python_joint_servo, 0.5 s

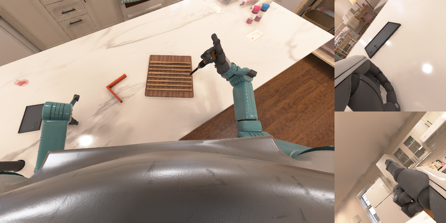R joints 19 14 4 88 123 -74 -11, 461 -144 239, -29 94 16, 89 21 41, 0, tips 65 95 79, 22 38 60, 5 35 57. L joints -7 25 9 120 -11 -104 84, 320 463 -2, 0 0 -100, -2 -100 0, 0, tips 18 -39 106, 19 -52 107, 6 -45 63. Torso joints 279. Base. Head -4 68. Camera 136 -4 549, 37 -3 -93, -7 -100 0
right.servo_j([0.329, 0.242, 0.078, 1.534, 2.149, -1.285, -0.193])
right.gripper.move(0.000)
right.move_thumb(0.065, 0.095, 0.079)
right.move_index(0.022, 0.038, 0.060)
right.move_middle(0.005, 0.035, 0.057)
left.servo_j([-0.125, 0.434, 0.150, 2.088, -0.195, -1.815, 1.472])
left.gripper.move(0.000)
left.move_thumb(0.018, -0.039, 0.106)
left.move_index(0.019, -0.052, 0.107)
left.move_middle(0.006, -0.045, 0.063)
torso.move(0.279)
base.move(0.000, 0.000, 0.000)
head.move(-0.068, 1.186)

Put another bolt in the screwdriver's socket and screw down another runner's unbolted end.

right.servo_j([0.329, 0.243, 0.077, 1.536, 2.148, -1.286, -0.194])
right.move_thumb(0.063, 0.096, 0.079)
right.move_index(0.023, 0.040, 0.059)
right.move_middle(0.005, 0.039, 0.055)
left.servo_j([-0.124, 0.432, 0.147, 2.081, -0.197, -1.809, 1.474])
left.move_thumb(0.018, -0.042, 0.104)
left.move_index(0.020, -0.047, 0.104)
